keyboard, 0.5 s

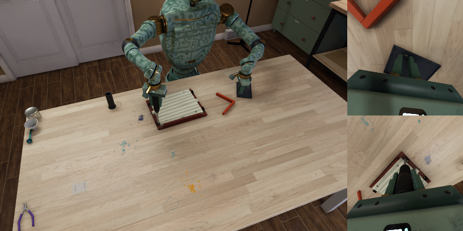R -103 852 850, 0 100 1, -98 0 19, 33. L 415 1009 1114, 0 100 1, -4 -1 100, 16. Base. Camera 1030, -1 74 67, 100 1 0

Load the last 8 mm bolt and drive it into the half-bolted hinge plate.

R> f3 s1 x33 L> f6 s1
